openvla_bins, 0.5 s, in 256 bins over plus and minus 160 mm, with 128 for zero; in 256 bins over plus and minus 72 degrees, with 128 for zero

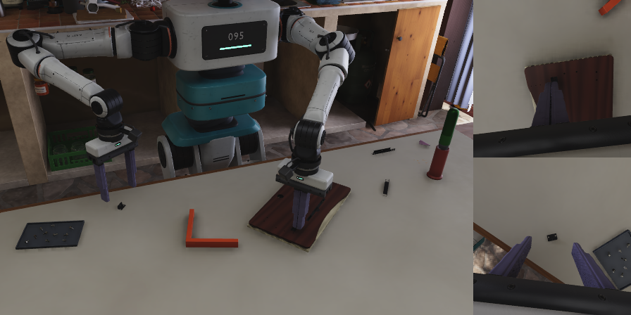R -325 87 1216, -2 86 52, -63 39 -67, 80. L 161 168 1139, -2 85 52, -85 -29 45, 0. Base. Camera 774, 2 -85 -52

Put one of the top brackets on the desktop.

128 128 128 128 128 128 159 129 132 131 128 127 128 0 128 128 128
